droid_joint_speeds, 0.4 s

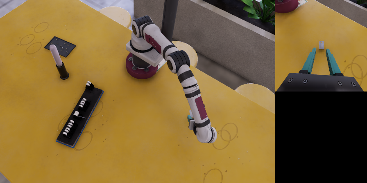R joints -63 68 59 -17 109 -11, 113 385 808, -52 -37 -77, -56 83 -2, 35. Camera 673 495 1875, -41 -32 -85, -62 79 0

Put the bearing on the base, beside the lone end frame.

[0.00, 0.03, -0.02, 0.01, 0.03, -0.06, 0.56]
